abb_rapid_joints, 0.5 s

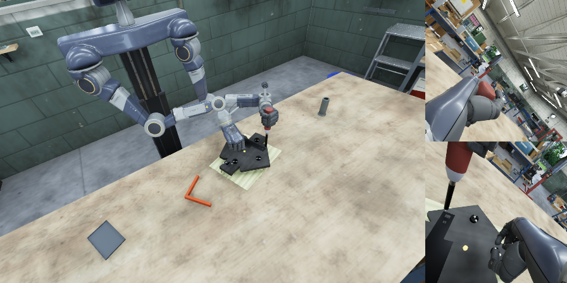R joints -52 43 -21 53 -20 -81 70, 423 233 113, 0 0 -100, 100 0 0, 1, tips 18 35 107, 18 59 108, 6 44 74, -10 40 66, -21 39 59. L joints 42 15 10 74 97 -88 -4, 479 319 277, 27 -96 9, -95 -28 -13, 0, tips 37 -65 102, 20 -35 72, 5 -34 72, -9 -29 68, -20 -28 66. Torso joints 650. Base. Camera 1006 -148 829, -67 30 -68, 50 86 -12
T_ROB_R: MoveAbsJ [-51.9,43.2,-21.0,53.3,-20.4,-80.8,70.4], vmax, fine, tool0;
T_ROB_R: g_MoveTo 1.2;
T_ROB_R: Set_thumb [17.7,34.9,106.6];
T_ROB_R: Set_index [18.5,58.7,107.9];
T_ROB_R: Set_middle [6.0,43.6,74.3];
T_ROB_R: Set_ring [-9.7,40.2,66.1];
T_ROB_R: Set_little [-21.5,39.4,59.2];
T_ROB_L: MoveAbsJ [42.0,15.4,9.5,73.8,96.7,-88.5,-4.2], vmax, fine, tool0;
T_ROB_L: g_MoveTo 0.0;
T_ROB_L: Set_thumb [36.5,-65.1,101.8];
T_ROB_L: Set_index [19.6,-35.0,72.0];
T_ROB_L: Set_middle [5.5,-33.7,71.5];
T_ROB_L: Set_ring [-8.8,-29.2,67.9];
T_ROB_L: Set_little [-19.9,-28.3,66.5];
Set_torso [649.6];
Set_base [0.0,0.0,0.0];

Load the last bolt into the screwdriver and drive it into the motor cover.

T_ROB_R: MoveAbsJ [-51.9,43.1,-21.0,53.4,-20.4,-80.8,70.4], vmax, fine, tool0;
T_ROB_R: g_MoveTo 1.0;
T_ROB_R: Set_thumb [17.9,35.5,106.9];
T_ROB_R: Set_index [18.5,58.4,108.0];
T_ROB_R: Set_middle [5.8,43.5,73.5];
T_ROB_R: Set_ring [-9.6,40.2,65.6];
T_ROB_R: Set_little [-21.4,39.4,59.3];
T_ROB_L: MoveAbsJ [42.1,15.3,9.5,73.7,96.2,-88.6,-4.7], vmax, fine, tool0;
T_ROB_L: Set_thumb [33.5,-74.1,96.6];
T_ROB_L: Set_index [20.7,-42.9,53.4];
T_ROB_L: Set_middle [5.3,-43.7,54.8];
T_ROB_L: Set_ring [-10.0,-42.2,49.4];
T_ROB_L: Set_little [-21.4,-39.2,48.6];
Set_base [0.0,-0.1,0.0];
